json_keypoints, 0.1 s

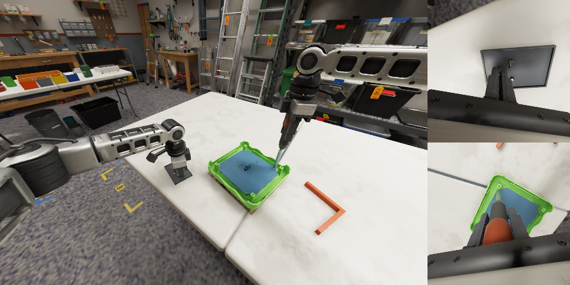R 481 -283 208, -1 0 -100, -97 25 1, 35. L 515 82 15, 0 0 -100, 97 23 0, 3. Base. Head -6 38. Camera 125 -9 470, 78 -8 -62, -10 -99 0
{"right": {"points": [482.2, -283.4, 328.4, 507.0, -289.8, 208.0, 454.1, -276.0, 208.8]}, "left": {"points": [514.4, 82.2, 135.0, 526.0, 85.1, 15.0, 503.6, 79.9, 15.0]}, "base": [0.0, 0.0, 0.000], "head": [-0.104, 0.664]}

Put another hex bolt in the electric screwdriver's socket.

{"right": {"points": [480.4, -280.3, 328.4, 490.4, -283.3, 208.4, 470.6, -278.1, 208.4]}, "left": {"points": [514.8, 82.4, 133.0, 526.8, 85.4, 13.1, 503.4, 80.0, 13.0]}, "base": [-0.1, 0.0, 0.000], "head": [-0.105, 0.664]}
